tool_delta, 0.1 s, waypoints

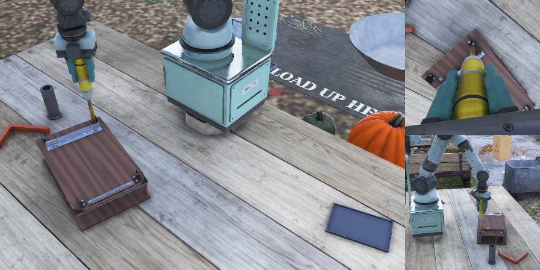R -326 631 968, 0 100 1, 100 0 6, 33. Camera 871, -1 66 75, 100 1 0

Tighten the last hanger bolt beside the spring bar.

R500501496500500497468
